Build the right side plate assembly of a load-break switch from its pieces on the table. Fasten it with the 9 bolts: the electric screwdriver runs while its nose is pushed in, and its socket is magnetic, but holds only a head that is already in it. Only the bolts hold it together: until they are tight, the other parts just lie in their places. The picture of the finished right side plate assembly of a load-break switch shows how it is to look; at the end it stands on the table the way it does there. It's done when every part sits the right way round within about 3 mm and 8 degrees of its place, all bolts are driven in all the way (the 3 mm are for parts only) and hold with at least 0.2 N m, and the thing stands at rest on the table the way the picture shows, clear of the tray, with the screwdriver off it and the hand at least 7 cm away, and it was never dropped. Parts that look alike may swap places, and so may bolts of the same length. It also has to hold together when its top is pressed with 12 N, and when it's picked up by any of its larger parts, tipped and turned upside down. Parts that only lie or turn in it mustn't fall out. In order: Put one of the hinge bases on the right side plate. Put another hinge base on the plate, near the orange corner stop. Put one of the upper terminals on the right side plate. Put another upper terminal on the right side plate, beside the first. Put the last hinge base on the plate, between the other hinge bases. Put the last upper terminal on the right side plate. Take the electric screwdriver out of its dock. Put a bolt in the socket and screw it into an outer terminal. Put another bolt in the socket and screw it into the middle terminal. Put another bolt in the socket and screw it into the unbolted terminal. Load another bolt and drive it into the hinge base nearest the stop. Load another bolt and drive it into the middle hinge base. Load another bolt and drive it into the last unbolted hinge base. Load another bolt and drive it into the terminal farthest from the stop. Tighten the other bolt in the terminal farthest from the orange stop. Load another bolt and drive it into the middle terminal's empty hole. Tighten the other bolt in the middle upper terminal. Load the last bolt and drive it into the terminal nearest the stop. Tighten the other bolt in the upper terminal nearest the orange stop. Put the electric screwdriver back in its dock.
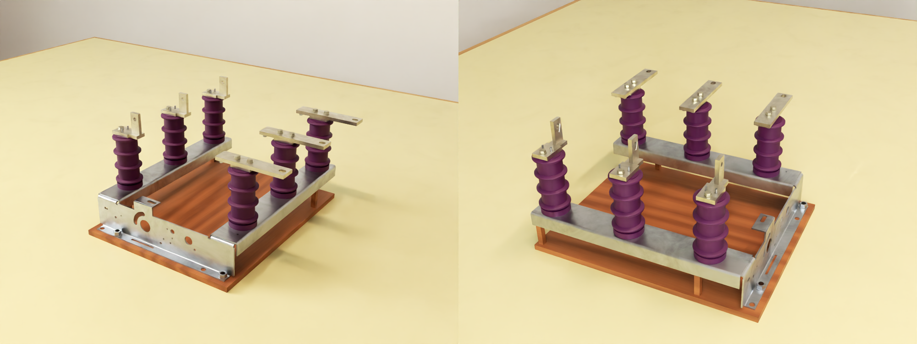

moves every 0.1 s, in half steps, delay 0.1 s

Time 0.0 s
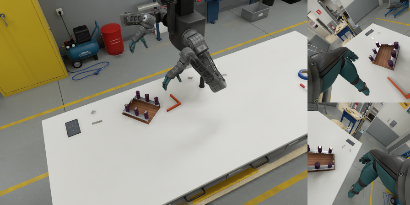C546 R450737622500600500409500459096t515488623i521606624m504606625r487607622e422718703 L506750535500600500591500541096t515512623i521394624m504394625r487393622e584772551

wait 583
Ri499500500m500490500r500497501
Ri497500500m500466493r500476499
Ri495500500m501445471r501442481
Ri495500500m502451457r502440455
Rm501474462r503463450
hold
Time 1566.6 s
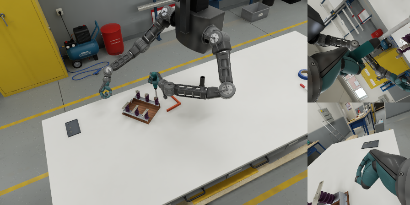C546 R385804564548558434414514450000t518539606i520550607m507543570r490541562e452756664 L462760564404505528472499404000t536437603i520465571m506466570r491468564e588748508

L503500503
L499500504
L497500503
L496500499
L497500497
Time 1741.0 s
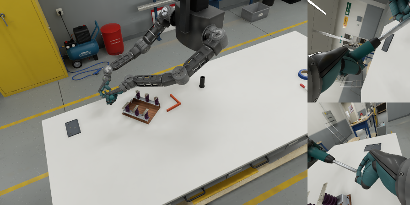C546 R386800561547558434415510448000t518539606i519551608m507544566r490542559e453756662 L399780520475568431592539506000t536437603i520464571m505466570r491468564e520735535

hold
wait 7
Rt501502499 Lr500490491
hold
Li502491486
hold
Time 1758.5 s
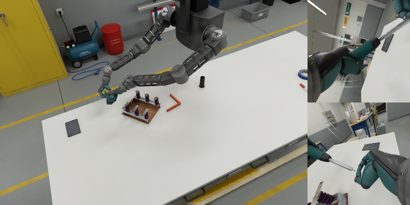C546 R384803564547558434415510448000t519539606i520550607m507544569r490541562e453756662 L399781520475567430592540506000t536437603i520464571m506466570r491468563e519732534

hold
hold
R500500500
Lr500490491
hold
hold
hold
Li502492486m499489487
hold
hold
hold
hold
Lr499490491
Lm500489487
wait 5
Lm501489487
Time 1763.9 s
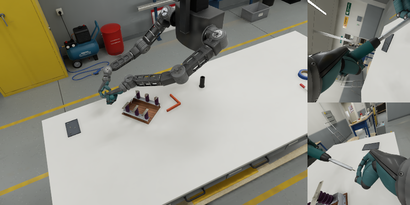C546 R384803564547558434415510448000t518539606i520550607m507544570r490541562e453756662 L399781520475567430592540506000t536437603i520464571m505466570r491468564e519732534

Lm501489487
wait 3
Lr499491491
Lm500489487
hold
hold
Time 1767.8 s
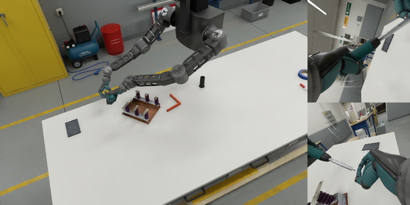C546 R384803564547558434415510448000t518539606i520550607m507544570r490541562e453756662 L399781520475567430592540506000t536437603i519464571m506466570r491468563e519732534

L508484492501504498500
L515480494499510496500
L522478499497516495500e529484450
L528476505496522493500
L534476514494528493500
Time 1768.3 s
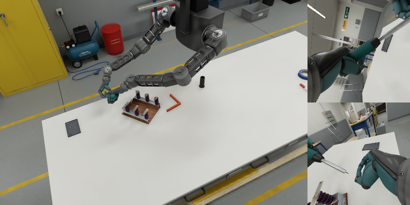C546 R384803564547558434415510448000t518539606i520550607m507544570r490541562e453756662 L402777519472567431593537499000t536437603i519464571m506466570r491468563e523730527

L538478521492532492500
L544476526490534494500
L546474530489532499500e551476448
L553474532488530501500i502491486
L557470538484530504500r500490491
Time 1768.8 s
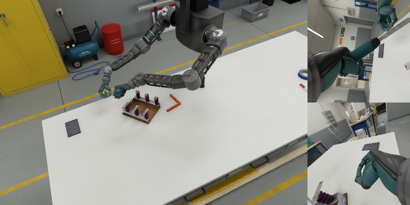C546 R384803564547558434415510448000t518539606i520550607m507544570r490541562e453756662 L413770525456562435590531469000t536437603i519464571m506466570r491468563e536725511

L561470540482526509500
L565468546480518511500e549498472
L567466547477510514500m499489487
L565464548473502515500e524504490
L563468546472492511500
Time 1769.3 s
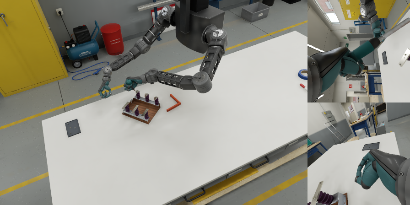C546 R384803564547558434415510448000t518539606i520550607m507544570r490541562e453756662 L429761537438545435578530445000t536437603i520464571m505466570r491468563e550724502

L556468544473484507500r499490491
L549472541474478502500
L544474538475476498500e459510525
L540476536474474494500m500489487
L535478533475474492500
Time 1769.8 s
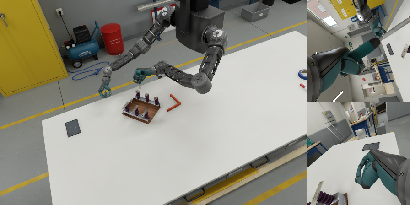C546 R384803564547558434415510448000t518539606i520550607m507544570r490541562e453756662 L445753547446523419584520450000t536437603i520464571m505466570r491468563e547727505

L530482532479474489500
L529486528480474486500
L524496521483478488500
L516510515487482489500
L509522510492488494500m501489487
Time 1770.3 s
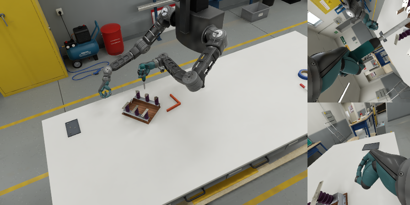C546 R384803564547558434415510448000t518539606i520550607m507544570r490541562e453756662 L454748554467508406594503467000t536437603i520464571m505466570r491468563e535730514

L503528505497494497500
L502526501e496506509
L502518500
L500510500
Lr498490491
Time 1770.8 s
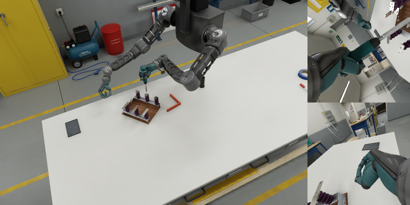C546 R384803564547558434415510448000t518539606i520550607m507544570r490541562e453756662 L456754555472505404596498472000t536437603i520464571m506466570r491468564e533732517

hold
hold
Lm500489487
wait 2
Lr499490491
hold
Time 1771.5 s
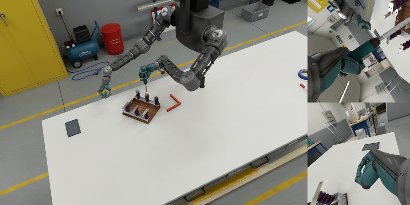C546 R384803564547558434415510448000t518539606i520550607m507544570r490541562e453756662 L456755556472505404596498472000t536437603i520464571m506466570r490468563e533732517

hold
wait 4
Lr500490491
hold
hold
hold
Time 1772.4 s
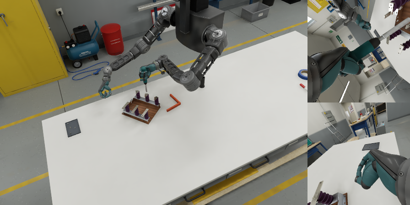C546 R384803564547558434415510448000t518539606i520550607m507544570r490541562e453756662 L456755555472505404596498472000t536437603i520464571m506466570r491468564e533732517

Lm499489487
hold
hold
Lr499490491
hold
Lm500489487
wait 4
Lm501489487
Lr498490491
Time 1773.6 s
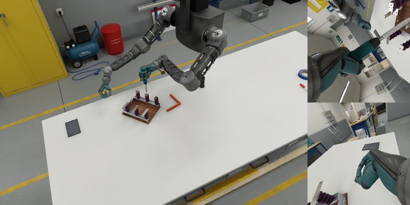C546 R384803564547558434415510448000t518539606i520550607m507544570r490541562e453756662 L456755555472505404596498472000t536437603i520464571m506466570r491468564e533732517

hold
hold
hold
hold
hold
Lr499490491
hold
Li501491486
Lm500489487
hold
hold
hold
Lr500490491
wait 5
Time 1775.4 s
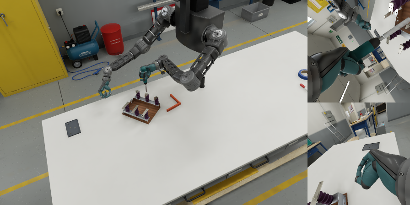C546 R384803564547558434415510448000t518539606i520550607m507544570r490541562e453756662 L456755555472505404596498472000t536437603i519464571m506466570r491468564e533732517

hold
hold
Lr499490491
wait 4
Li502492486
hold
hold
Lm499489487r498490491
hold
hold
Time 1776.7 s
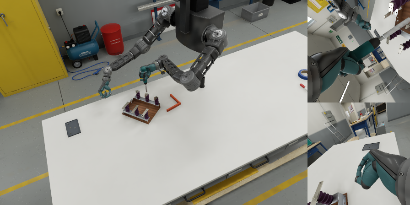C546 R384803564547558434415510448000t518539606i520550607m507544570r490541562e453756662 L456755555472505404596498472000t536437603i520464571m505466570r491468563e533732517

hold
hold
Lm500489487
Lr499490491
hold
Lm501489487
Lr500490491
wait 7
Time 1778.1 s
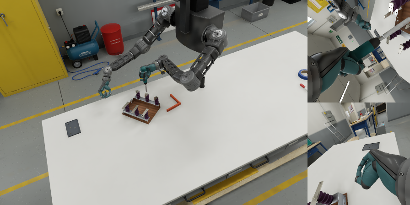C546 R384803564547558434415510448000t518539606i520550607m507544570r490541562e453756662 L456755555472505404596498472000t536437603i520464571m506466570r491468564e533732517

hold
Lr499490491
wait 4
Lm500489487
Lr498490491
hold
hold
Li501491486
L500502502
L500506502
L500510502
L500510502r499490491
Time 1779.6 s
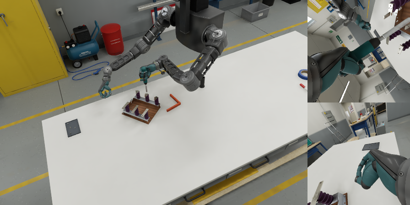C546 R384803564547558434415510448000t518539606i520550607m507544570r490541562e453756662 L456756556472505404596498472000t536437603i519464571m506466570r490468563e533733518

L499510502
L498508500m499489486
L500504500
L501502498r500490491
L499502496m500489487
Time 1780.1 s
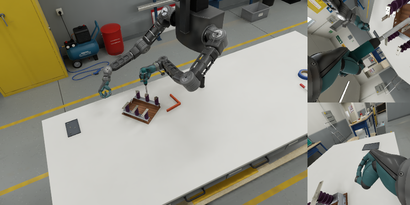C546 R384803564547558434415510448000t518539606i520550607m507544570r490541562e453756662 L456758556472505404596498472000t536437603i519464571m505466570r490468564e533734518

hold
L498498500
L501498504
Lm500488488
hold
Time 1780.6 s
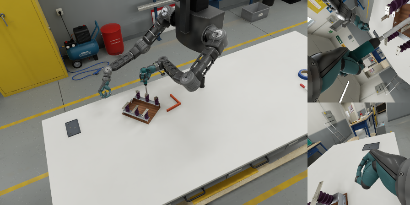C546 R384803564547558434415510448000t518539606i520550607m507544570r490541562e453756662 L456759556472505404596498472000t536437603i519464571m505466569r491468564e533734518

L502498500m501488489
L501498498
L499500496i502492486
Lr499491491
L496498501
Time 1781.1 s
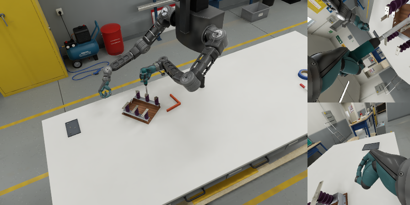C546 R384803564547558434415510448000t518539606i520550607m507544570r490541562e453756662 L456759556472505404596498472000t536437603i520464571m506466570r491468564e533734518

L497498503m500488489
L499500502
L502500500
L506498499
hold
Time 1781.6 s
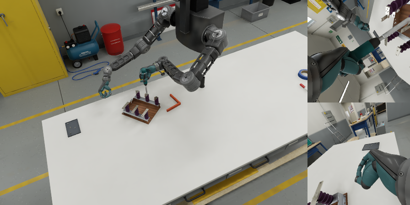C546 R384803564547558434415510448000t518539606i520550607m507544570r490541562e453756662 L456759556472505404596498472000t536437603i520464571m506466570r491468564e533734518

L500500500
L496500501
L495500503r499491490
L496500501m499488489
L497500497
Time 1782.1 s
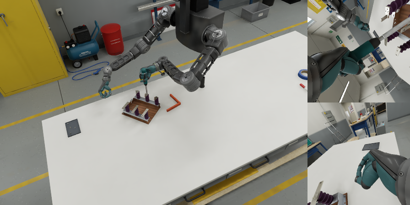C546 R384803564547558434415510448000t518539606i520550607m507544570r490541562e453756662 L456759556472505404596498472000t536437603i520464571m506466570r491468564e533735518

L501500496
hold
L502498500
L500498502
Lm500489488
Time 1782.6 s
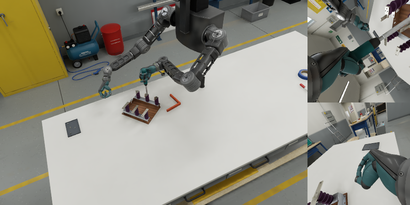C546 R384803564547558434415510448000t518539606i520550607m507544570r490541562e453756662 L456759556472505404596498472000t536437603i520464571m505465571r491468564e534735518

L499500502
hold
Lm501489488
hold
hold
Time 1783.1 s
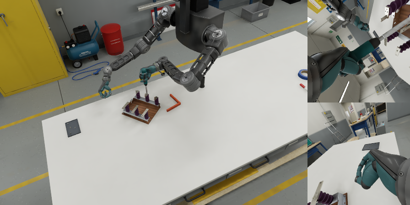C546 R384803564547558434415510448000t518539606i520550607m507544570r490541562e453756662 L456759556472505404596498472000t536437603i520464571m506465571r491468563e533735518

Lm500489487
hold
hold
hold
hold
Li501492486
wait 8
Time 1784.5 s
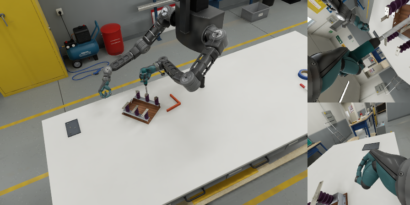C546 R384803564547558434415510448000t518539606i520550607m507544570r490541562e453756662 L456759556472505404596498472000t536437603i520464571m506466570r491468563e533735518

hold
hold
hold
Lm500489486r499490491
hold
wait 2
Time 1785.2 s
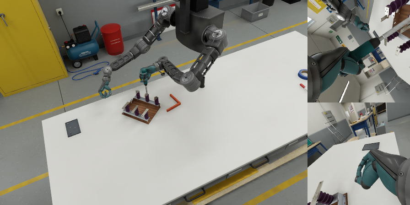C546 R384803564547558434415510448000t518539606i520550607m507544570r490541562e453756662 L456759556472505404596498472000t536437603i520464571m506466569r491468564e533735518

hold
Lm500488488
hold
hold
hold
Lm500488489
hold
hold
hold
hold
Li502492486
hold
hold
hold
Lm500488489r499491490
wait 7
Lm500488490
hold
hold
Li501492486
hold
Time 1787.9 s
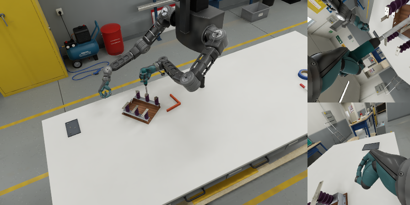C546 R384803564547558434415510448000t518539606i520550607m507544570r490541562e453756662 L456759556472505404596498472000t536437603i520464571m505465571r491468564e533735518

Lm500489488
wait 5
Lm500489487
L500500500
hold
L500502500
L500504500
L500504500
L500502500
L500502500
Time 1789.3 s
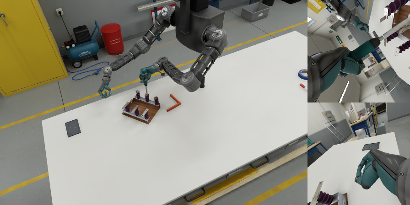C546 R384803564547558434415510448000t518539606i520550607m507544570r490541562e453756662 L456760556472505404596498472000t536437603i520464571m505466571r491468563e533735519

hold
L500502498m500489487
L500498500
hold
hold
hold
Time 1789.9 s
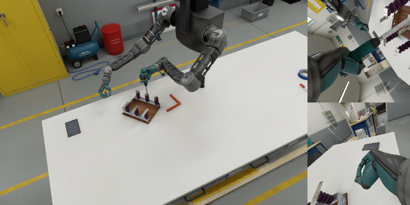C546 R384804564547558434415510448000t518539606i520550607m507544570r490541562e453756662 L456760556472505404596498472000t536437603i520464571m505466570r491468563e534735519

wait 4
Li502492486
Lm500489486
Lr499490491
hold
hold
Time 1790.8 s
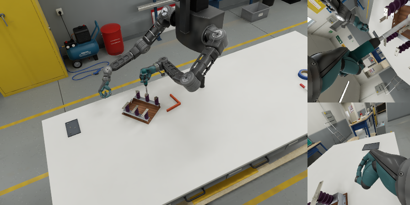C546 R384803564547558434415510448000t518539606i520550607m507544570r490541562e453756662 L456760556472505404596498472000t536437603i520464571m505466570r491468563e533735519

Lm500488488
hold
hold
hold
hold
Lm500488489
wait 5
Li501492485
Lm500488489
hold
Lr500491490
hold
hold
hold
hold
Lr499491490
Lm500488490
hold
hold
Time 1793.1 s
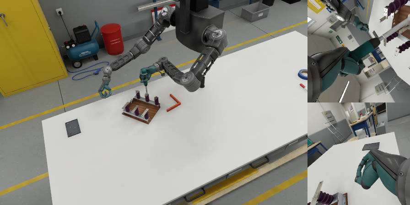C546 R384803564547558434415510448000t518539606i520550607m507544570r490541562e453756662 L456760556472505404596498472000t536437603i520464571m505466570r491468564e533735519

Lm500488489
hold
hold
Lm500489488
hold
Li502492485
hold
hold
Lm500489487
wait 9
Li501492486
hold
Lr499490491
L500500498
Lm500489487
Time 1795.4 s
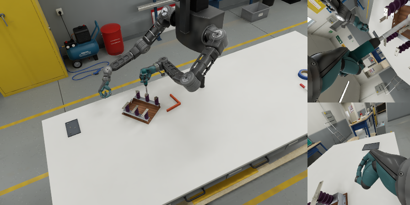C546 R384803564547558434415510448000t518539606i520550607m507544570r490541562e453756662 L456760556472505404596498472000t536437603i520464571m505466571r491468563e533735519

L500500498
L498500499
hold
L498500499
hold
L501498496
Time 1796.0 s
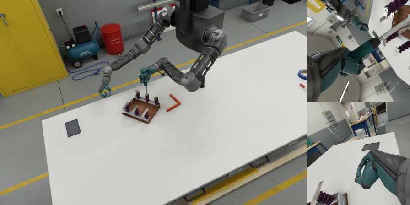C546 R384803564547558434415510448000t518539606i520550607m507544570r490541562e453756662 L455760556472505404596498472000t536437603i520464571m505466570r491468564e534735518

L503498497i502492486m501489486
L504500501
L505500503
L501500504r498491491
L497500505m500488488
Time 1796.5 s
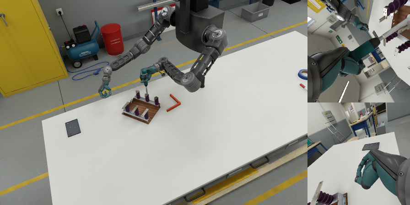C546 R384803564547558434415510448000t518539606i520550607m507544570r490541562e453756662 L456760556472505404596498472000t536437603i520464571m506466569r491468564e534735518

L495500503
L494500499
L497500497r499491491
L501500494
L503500495m500488489
